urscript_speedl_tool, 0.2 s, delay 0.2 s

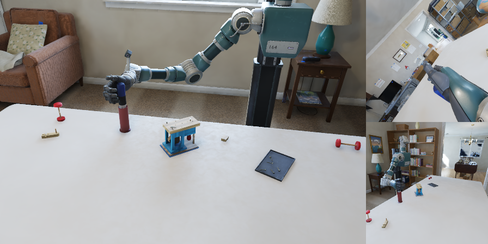R -210 460 989, 51 0 -86, -86 0 -51, 0, tips 65 96 80, 23 80 105, 4 84 111, -13 78 106, -32 69 91. Base. Camera 662, 1 51 86, 100 -1 0

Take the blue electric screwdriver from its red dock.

speedl(in_tool([0.000, 0.000, 0.000, 0.00, 0.00, 0.00]), a=5)
rq_move(255)
set_thumb([-0.007, -0.015, 0.021])
set_index([0.004, -0.046, -0.018])
set_middle([0.000, -0.023, -0.008])
set_ring([0.000, -0.010, -0.003])
set_little([0.000, 0.000, 0.000])
set_base([0.000, 0.000, 0.00])
